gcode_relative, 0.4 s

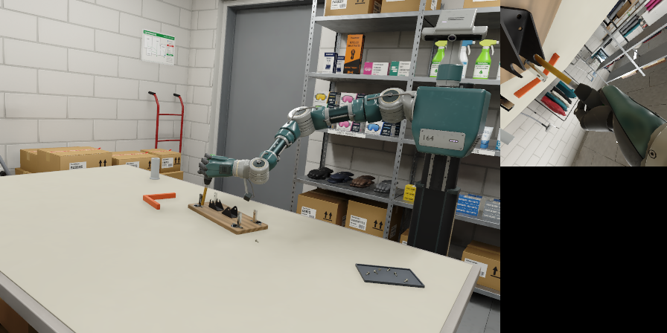R 477 -693 163, -18 -98 6, 98 -18 -7, 0, tips 35 64 102, 20 38 67, 5 37 66, -10 35 61, -23 33 58. Base. Camera 1481 265 420, -79 -58 -18, -60 79 9

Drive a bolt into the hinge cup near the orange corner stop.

G91 G1 X0.1 Y-5.4 Z-1.3 A2.1 B-0.1 C0.0 S0.0
